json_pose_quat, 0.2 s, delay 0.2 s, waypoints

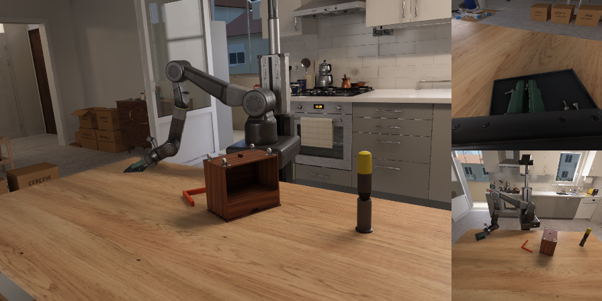R 174 -652 17, 28 -87 -40, -95 -31 0, 6. Base. Camera 1608 633 503, -86 -45 -23, -45 89 -7
{"arm": {"position": [0.174, -0.652, 0.017], "rotation": [0.321, 0.677, -0.492, 0.443], "gripper": 0.006}, "base": [0.000, 0.000, 0.000]}

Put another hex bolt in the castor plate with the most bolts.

{"arm": {"position": [0.178, -0.646, 0.041], "rotation": [0.320, 0.678, -0.495, 0.440], "gripper": 0.002}}
